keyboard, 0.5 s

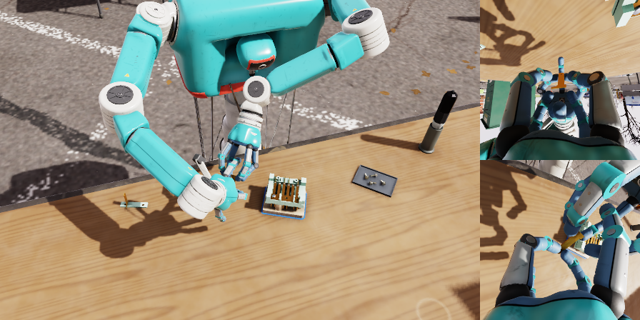R -17 805 664, 27 70 66, 93 -2 -37, 5, tips 0 -8 111, 75 0 122, 0 11 112, -76 0 121. L -7 777 690, -28 69 -67, 86 48 14, 36, tips 0 25 123, 25 0 123, 0 -25 123, -25 0 123. Base. Camera 922, 1 72 69, 100 -1 0

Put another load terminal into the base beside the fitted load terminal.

R> x5 thumb 0 -1 1 middle 0 -1 0 L> x19 thumb 0 -8 0 index -8 0 0 middle 0 7 0 ring 7 0 0
